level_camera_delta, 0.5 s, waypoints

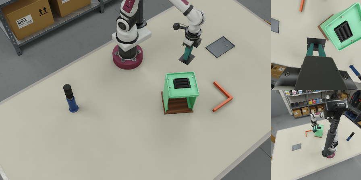R 251 1136 926, -1 100 0, -61 -1 -79, 17. Camera 2135, 0 84 54, 100 0 0

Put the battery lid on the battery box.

R479494411498572500483
